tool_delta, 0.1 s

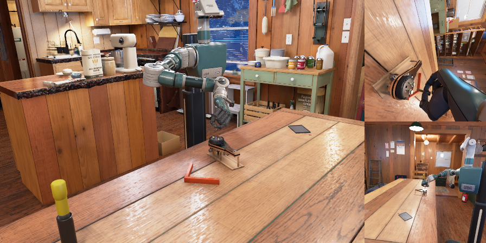R 122 424 1214, -58 72 -38, 55 0 -84, 0, tips 18 38 106, 19 54 107, 7 45 63, -10 43 56, -22 42 51. Base. Camera 558, -1 30 95, 100 4 0

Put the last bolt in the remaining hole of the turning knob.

R514501513500500500500t501504498i501496498m500500500r500500500l500500500
